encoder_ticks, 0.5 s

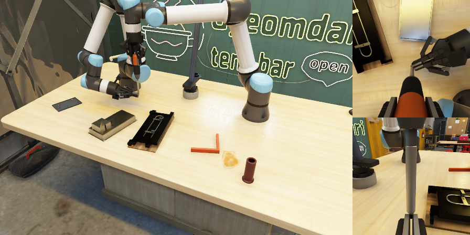R joints -29 6 141 75 50 12, 296 -221 104, -33 91 -24, 94 34 0, 2. L joints 58 21 71 92 90 51, 288 -196 307, 0 0 -100, -13 -99 0, 35. Camera 1407 564 811, -76 -36 -54, -43 90 0
1721,2113,3655,2904,2620,2186,2,2709,2285,2856,3095,3075,2625,35

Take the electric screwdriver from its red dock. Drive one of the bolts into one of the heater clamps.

1721,2112,3654,2903,2620,2186,1,2707,2284,2860,3102,3074,2429,25
